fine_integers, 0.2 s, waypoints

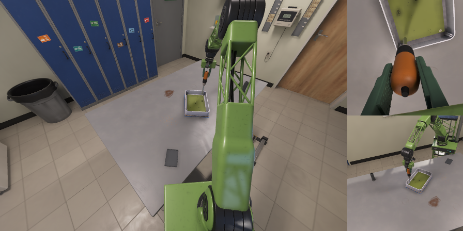R 967 -158 231, -1 1 -100, 17 99 1, 36. Base. Head -4 46. Camera 21 189 745, 69 -5 -72, -7 -100 0
96716,-15844,23101,-2633,-31221,-99,3566,0,0,0,-693,8026

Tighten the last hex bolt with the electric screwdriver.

97457,-16596,22901,-2807,-31294,-88,0,7,-4,1,-700,8025
